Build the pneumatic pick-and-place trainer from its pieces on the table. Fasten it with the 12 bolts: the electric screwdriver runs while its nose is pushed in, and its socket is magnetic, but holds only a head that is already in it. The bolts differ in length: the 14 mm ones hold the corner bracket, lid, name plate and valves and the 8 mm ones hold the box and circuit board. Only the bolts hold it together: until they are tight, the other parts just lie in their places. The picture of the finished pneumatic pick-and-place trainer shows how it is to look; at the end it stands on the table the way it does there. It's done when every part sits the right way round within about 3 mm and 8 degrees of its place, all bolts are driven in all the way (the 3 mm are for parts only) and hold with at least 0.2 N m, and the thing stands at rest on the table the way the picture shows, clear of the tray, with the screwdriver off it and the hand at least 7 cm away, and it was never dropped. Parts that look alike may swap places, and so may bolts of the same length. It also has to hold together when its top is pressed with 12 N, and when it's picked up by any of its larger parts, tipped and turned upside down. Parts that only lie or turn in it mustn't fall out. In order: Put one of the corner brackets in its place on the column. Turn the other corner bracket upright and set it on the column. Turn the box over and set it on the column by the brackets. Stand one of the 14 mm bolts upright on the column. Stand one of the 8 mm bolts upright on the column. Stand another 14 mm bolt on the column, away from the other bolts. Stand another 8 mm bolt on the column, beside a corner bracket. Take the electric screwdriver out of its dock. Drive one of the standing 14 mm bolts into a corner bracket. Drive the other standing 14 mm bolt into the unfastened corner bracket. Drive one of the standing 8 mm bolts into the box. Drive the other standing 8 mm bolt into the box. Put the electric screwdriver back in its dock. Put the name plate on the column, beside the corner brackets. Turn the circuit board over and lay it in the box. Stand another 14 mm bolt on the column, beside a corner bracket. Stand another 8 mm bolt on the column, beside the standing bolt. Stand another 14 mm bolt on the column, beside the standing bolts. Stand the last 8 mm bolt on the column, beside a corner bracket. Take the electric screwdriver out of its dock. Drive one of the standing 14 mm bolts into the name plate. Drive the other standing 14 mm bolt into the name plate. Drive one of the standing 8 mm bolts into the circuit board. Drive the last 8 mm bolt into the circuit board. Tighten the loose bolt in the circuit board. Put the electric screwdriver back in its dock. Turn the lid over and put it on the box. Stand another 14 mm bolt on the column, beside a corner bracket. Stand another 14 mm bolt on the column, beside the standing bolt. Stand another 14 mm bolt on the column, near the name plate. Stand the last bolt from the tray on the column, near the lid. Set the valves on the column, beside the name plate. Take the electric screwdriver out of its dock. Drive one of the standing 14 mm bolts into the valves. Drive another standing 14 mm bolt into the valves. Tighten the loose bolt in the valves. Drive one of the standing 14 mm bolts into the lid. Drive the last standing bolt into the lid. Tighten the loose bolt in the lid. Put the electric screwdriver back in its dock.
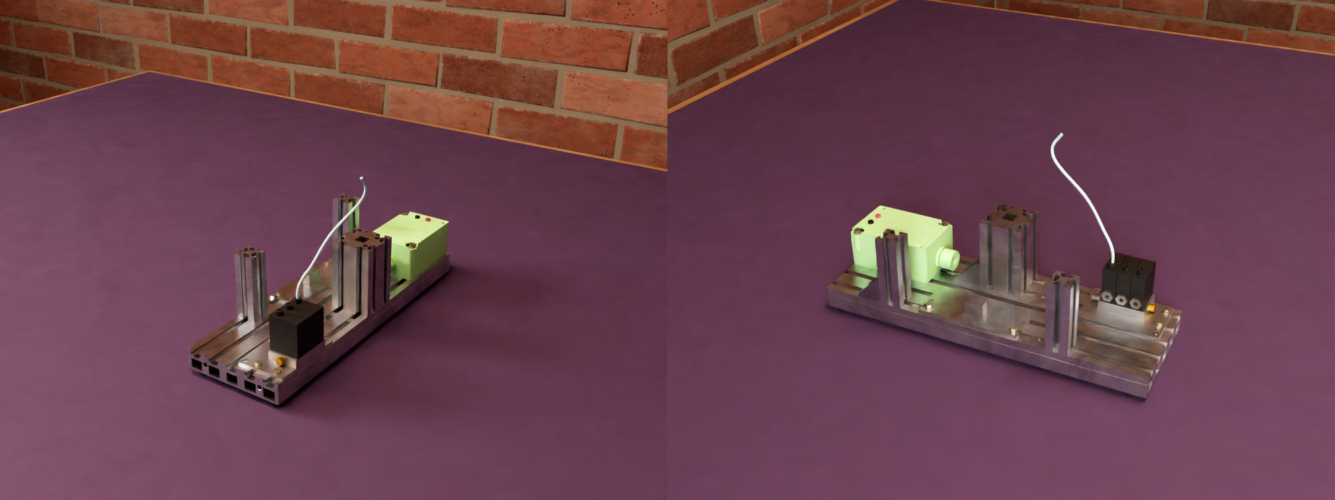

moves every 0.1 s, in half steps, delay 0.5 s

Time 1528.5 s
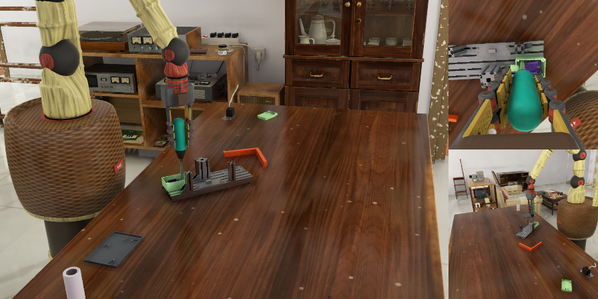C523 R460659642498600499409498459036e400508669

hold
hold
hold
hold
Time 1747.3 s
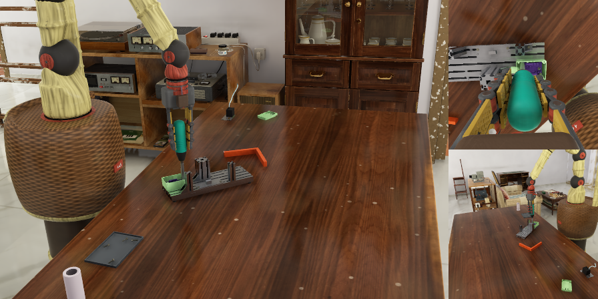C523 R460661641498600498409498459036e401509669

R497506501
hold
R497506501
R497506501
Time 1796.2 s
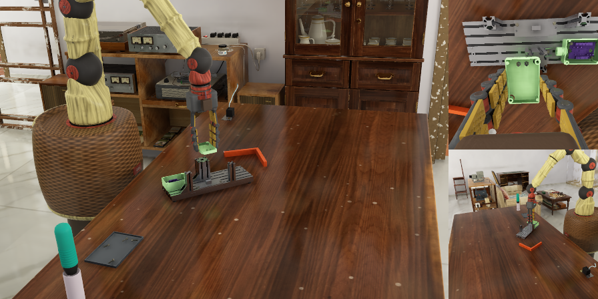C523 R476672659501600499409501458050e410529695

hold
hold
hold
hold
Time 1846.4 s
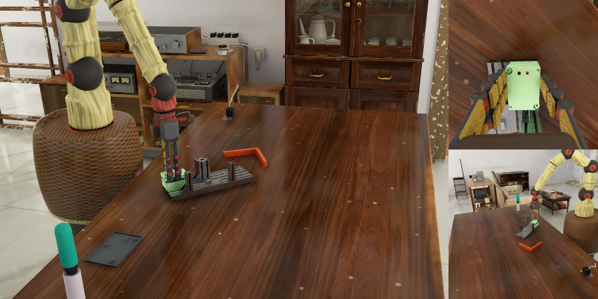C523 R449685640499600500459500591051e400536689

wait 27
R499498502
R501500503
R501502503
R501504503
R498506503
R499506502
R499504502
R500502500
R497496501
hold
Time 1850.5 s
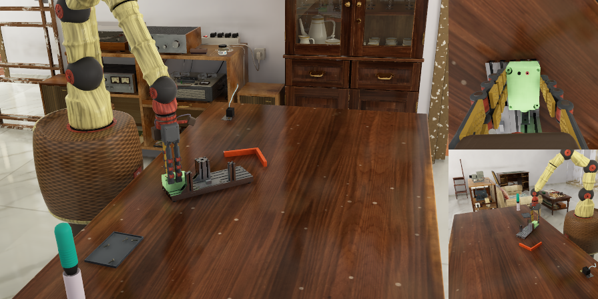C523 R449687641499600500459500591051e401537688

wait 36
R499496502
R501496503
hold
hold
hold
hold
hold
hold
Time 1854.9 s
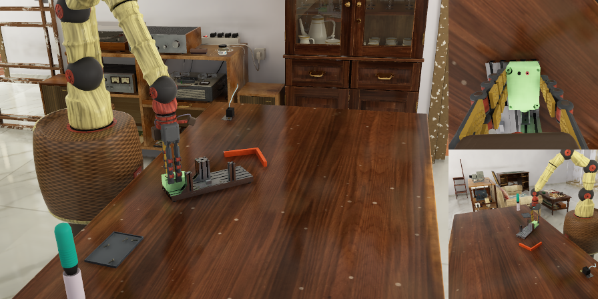C523 R450687641499600500459500591051e401537689

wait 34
R499496502500500500515
R499496502500500500508
hold
hold
hold
hold
hold
hold
hold
hold
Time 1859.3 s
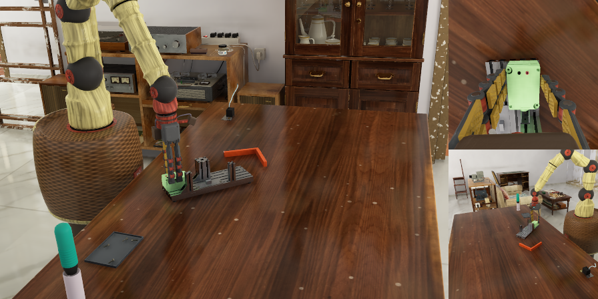C523 R450687641499600500459500591062e401537689

hold
hold
hold
hold
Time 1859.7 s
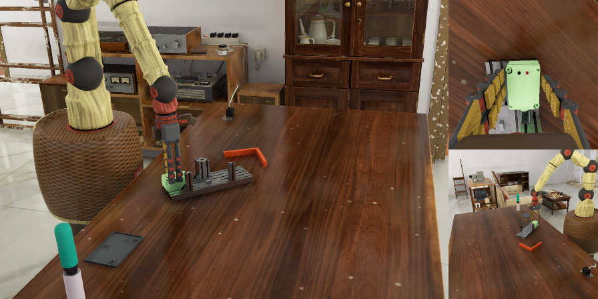C523 R450687641499600500459500591059e401537689

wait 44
R499494502
R499484502
R499472502
R499460502
R494452494500502500492
R484450473500506500500
R472454448500512500481
R459464425500520500500
R454474410500526500469
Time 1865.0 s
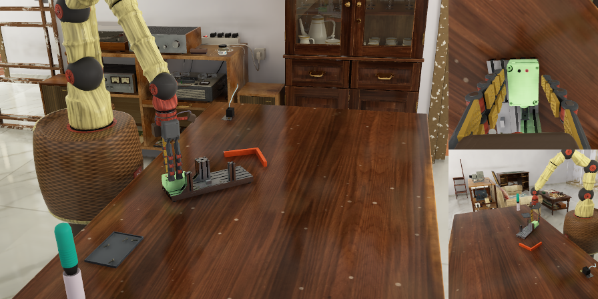C523 R450682641499600500459500591059e399535691

R451482400500528500500
R453484397500530500471
R450486398499530502500
R444490403499530502483
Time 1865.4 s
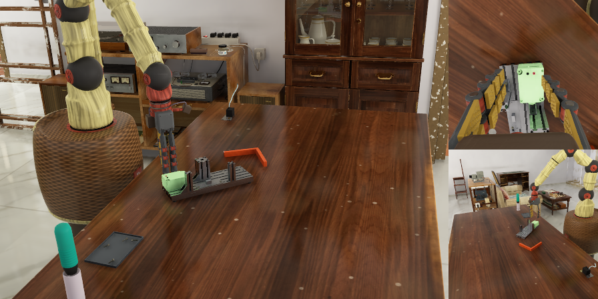C523 R444673629500600500469500595050e394532690

R443494405499530502500
R442496406499530502500
R444500403499530502500
R445500401496530502500
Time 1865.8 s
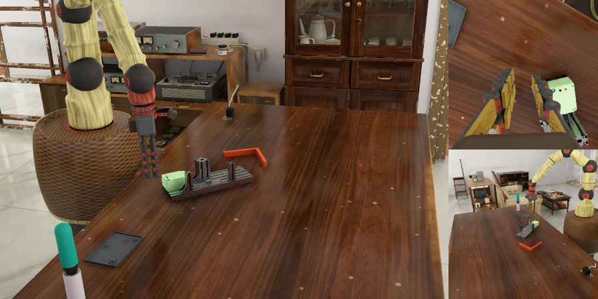C523 R435670611500600501486499599019e393534680

R446496404496530502500
R448488408497528501500
R453486416499526502500
R461488429499524502500
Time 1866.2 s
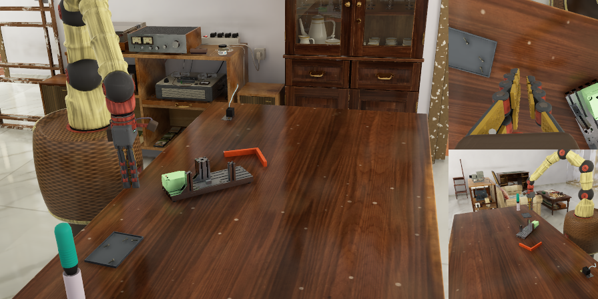C523 R423670591500600502508498600011e390538668

R473490451497516501500
R483490472497510501500
hold
R497496501
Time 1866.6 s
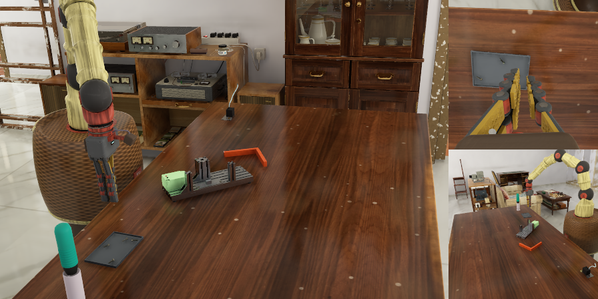C523 R412669569500600502530498595011e387544657

hold
hold
hold
R499496502
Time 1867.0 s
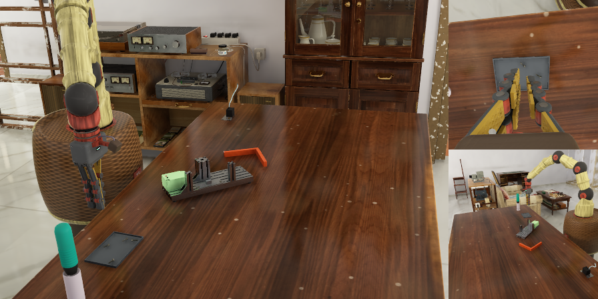C523 R409668564499600501536499593011e386546653

hold
hold
hold
hold
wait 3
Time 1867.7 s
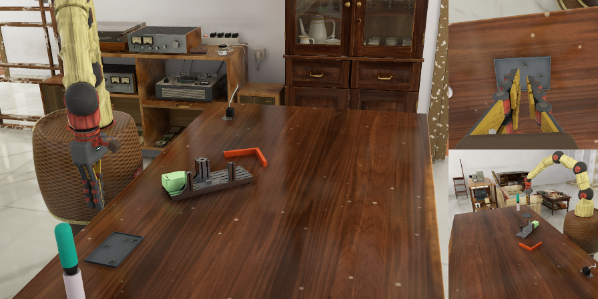C523 R409668564499600501536499593011e386546653

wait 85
R499500504500496500500
R502514504500478500500
R506530506500456500500
R508544506500440500500
R508550506498434499500
R508554506498430499500
R508556506500432500500
R511556505500444500500
R509556504500460500500
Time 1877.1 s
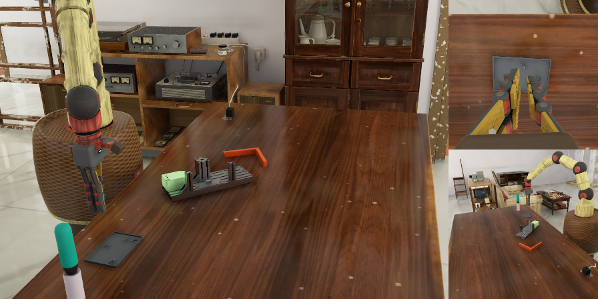C523 R410674564499600501510499600011e387549651

R505546503498478499500
R501534503
R498520503
R498512503
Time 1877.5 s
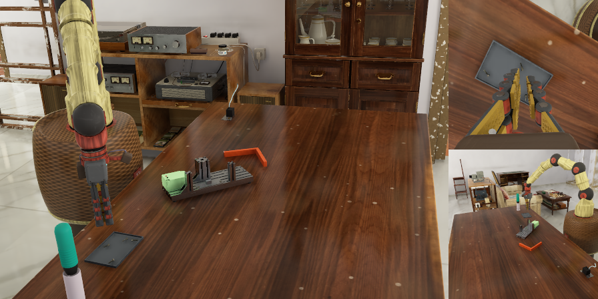C523 R413684564499600500468499595011e389554646

R498506503
R499500502
hold
hold
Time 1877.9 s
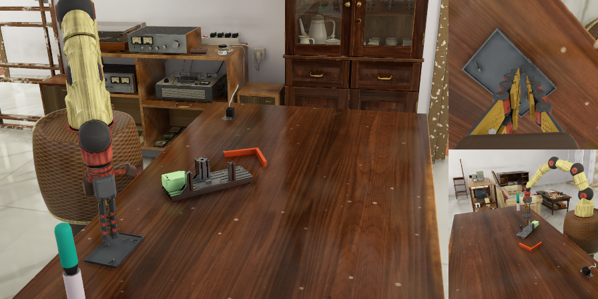C523 R414694565499600500455500589011e391559644

hold
hold
hold
hold
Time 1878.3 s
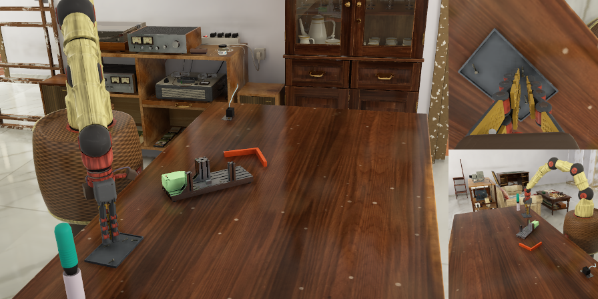C523 R414695565499600500456500590011e391559643

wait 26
R498502503
R499506504
R499508504
R501508503
R499506502
R499504502
R499502502
R499502502
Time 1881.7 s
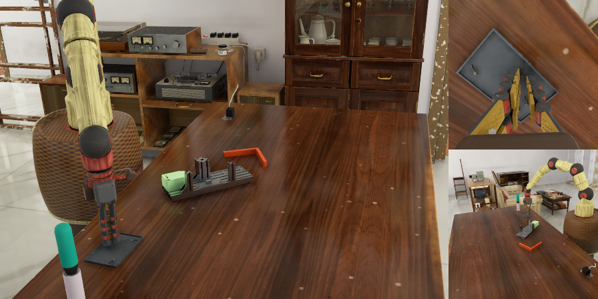C523 R414697565499600500456500590011e391560643

R499502502
R499496502
hold
hold
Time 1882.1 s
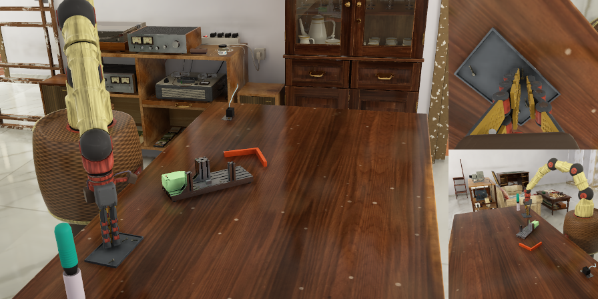C523 R414699565499600500456500590011e391561642

hold
hold
hold
hold
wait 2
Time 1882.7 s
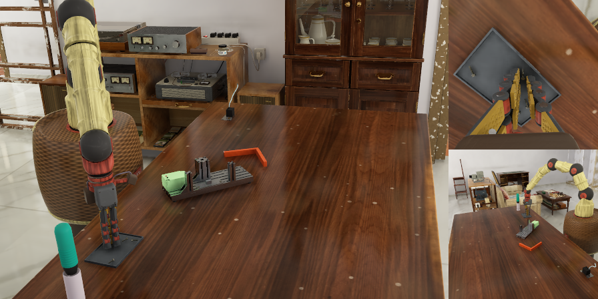C523 R414699565499600500456500590011e391561642

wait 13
R499496502500500500497
hold
hold
R499496502500500500504
R499496502500500500505
hold
hold
hold
hold
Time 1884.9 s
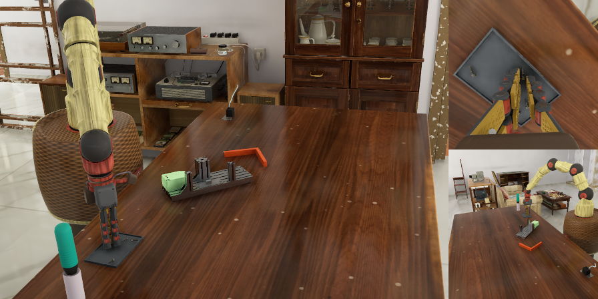C523 R414699565499600500456500590007e391561642

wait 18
R498484503
R499462504
R501446503
R500442500
R500458500
hold
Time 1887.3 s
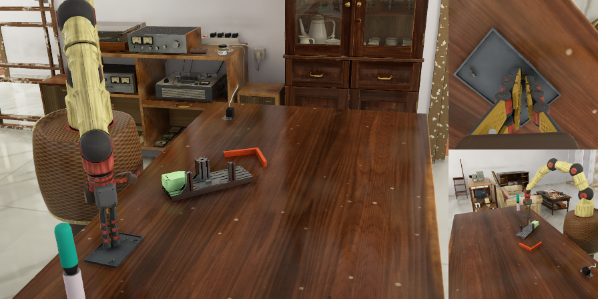C523 R414698565499600500456499590006e391561642

R499494502
hold
hold
hold
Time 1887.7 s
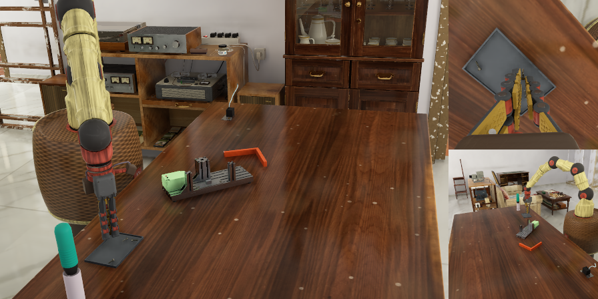C523 R414689565499600500456500590006e390555646

hold
hold
B500495500
B500485500
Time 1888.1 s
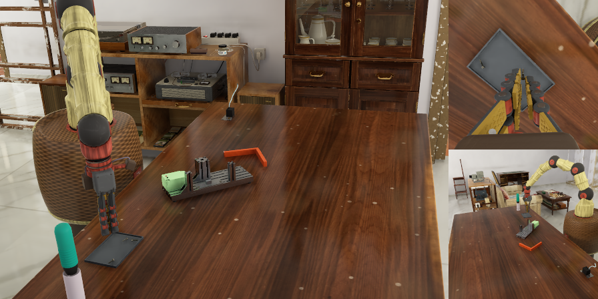C523 R414688564499600500456500590006e390555646

B500472500
B500460500
B500452500
B500449500
B500451499
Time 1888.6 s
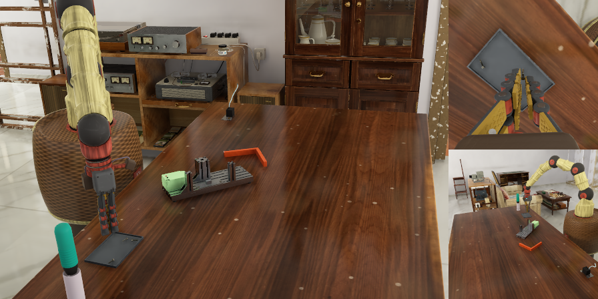C523 R414688564499600500456500590006e389556643

B500456499
B500466500
B500479500
hold
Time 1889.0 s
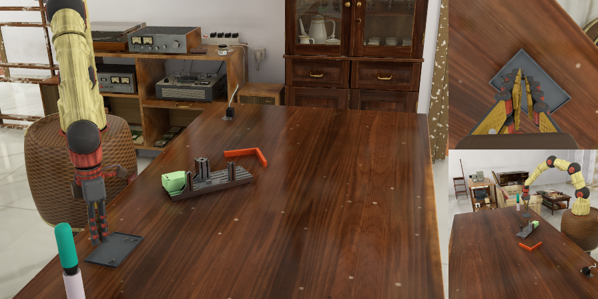C523 R409688547499600500456499590006e384556626

hold
hold
hold
hold
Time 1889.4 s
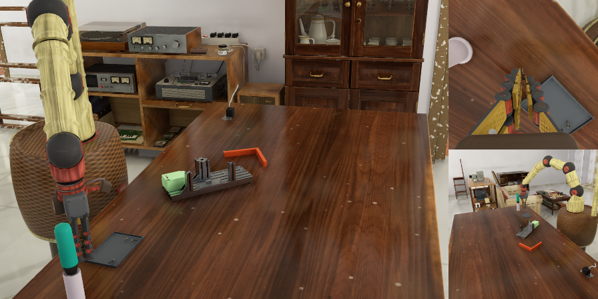C523 R404688531499600500456499590006e380555613

hold
hold
hold
hold
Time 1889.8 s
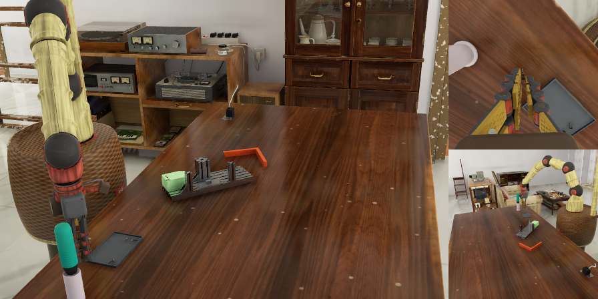C523 R404688531499600500456500590006e380555612

hold
hold
hold
hold
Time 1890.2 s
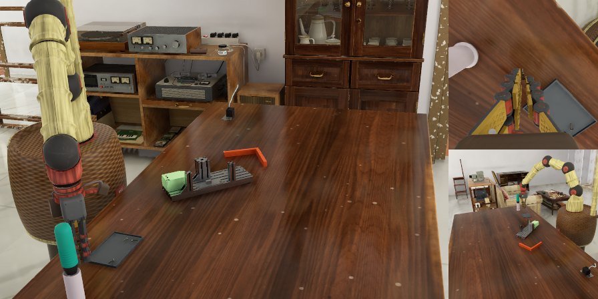C523 R404688531499600500456500590006e380555612

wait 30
R504494505500494500500
R517490511503482499500
R530486520506464499500
R542484530508448498500
R550484540511436498500
R553482543512430496500
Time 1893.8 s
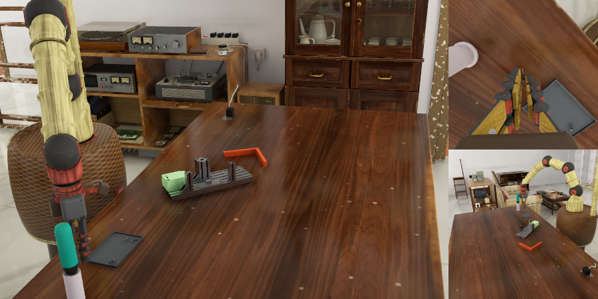C523 R404688531499600500454500589006e380555612

R553482543512428493500
R551480543511430491500
R548482546509430489500
R546482550508430488500
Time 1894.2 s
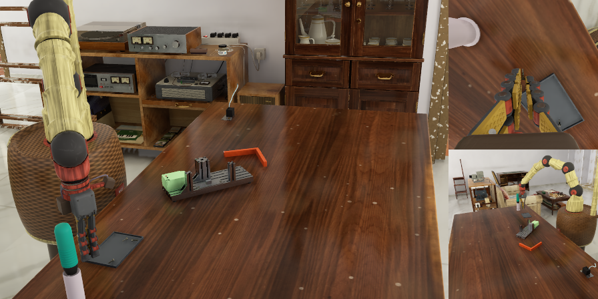C523 R411686535499600504432497573006e384555614

R544484553506430487500
R543482555503430485500
R540482555501428484500
R539482557498428484500
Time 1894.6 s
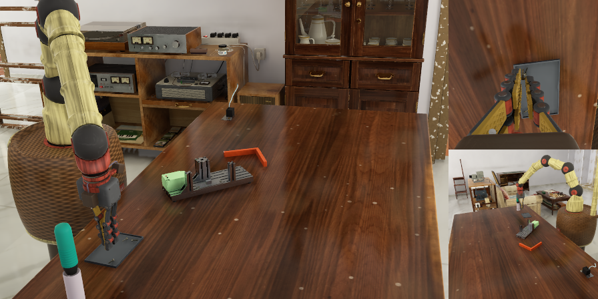C523 R423683544500599511405496530006e388553616

R539484557496430485500
R541484561494432484500
R537486563491432485500
R535486564487430484500
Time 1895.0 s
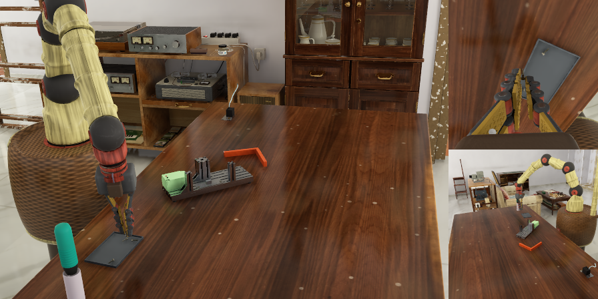C523 R433680557503599515404507474006e391550622

R533486563484430485500
R531486561481432485500
R528484559477434487500
R526484558474434488500
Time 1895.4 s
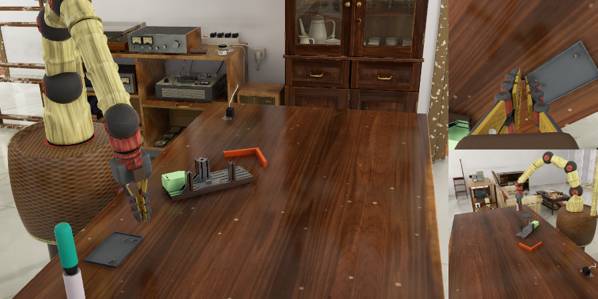C523 R441678568506599513425513436006e392545631

R524482559471436490500
R521484559467438492500
R520484561463438495500
R518486560462438496500
